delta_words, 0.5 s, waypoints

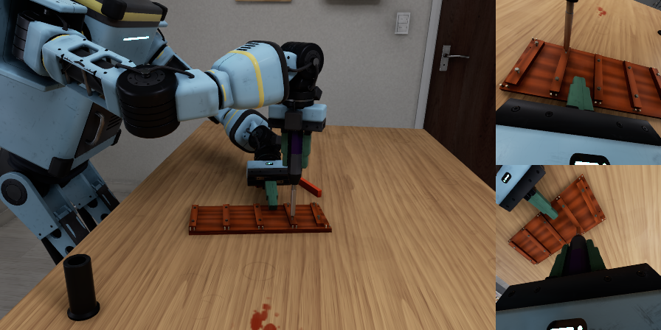R 104 276 841, 1 100 1, 95 0 -32, 30. L 64 408 912, 6 50 -87, -100 1 -7, 0. Base. Camera 431, 0 32 95, 100 -1 0

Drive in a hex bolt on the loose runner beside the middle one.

R right 1 down 11 tipaway 0 close 30 L left 1 down 16 away 3 tipaway 2 tipleft 1 open 1
